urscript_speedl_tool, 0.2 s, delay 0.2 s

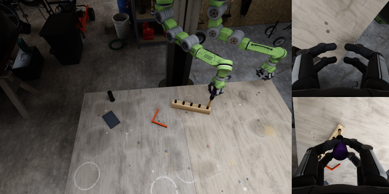R 414 1018 751, 0 100 -2, 39 -1 -92, 7, tips 19 -12 145, 18 11 145, -18 11 145, -18 -13 146. L 887 1149 988, 0 100 1, -55 -1 84, 16, tips 18 16 131, 18 -16 131, -18 -16 131, -18 16 131. Base. Camera 1286, -5 81 58, 100 7 0

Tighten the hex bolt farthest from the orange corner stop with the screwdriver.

speedl(in_tool([0.000, 0.000, 0.005, 0.00, 0.00, 0.00]), a=5) # right
rq_move(255) # right
set_thumb([0.000, 0.000, 0.000]) # right
set_index([0.000, 0.000, 0.000]) # right
set_middle([0.000, 0.000, 0.000]) # right
set_ring([0.000, 0.000, 0.000]) # right
speedl(in_tool([0.000, 0.000, 0.000, 0.00, 0.00, 0.00]), a=5) # left
rq_move(223) # left
set_thumb([0.000, 0.000, 0.000]) # left
set_index([0.000, 0.000, 0.000]) # left
set_middle([0.000, 0.000, 0.000]) # left
set_ring([0.000, 0.000, 0.000]) # left
set_base([0.000, 0.000, 0.00])
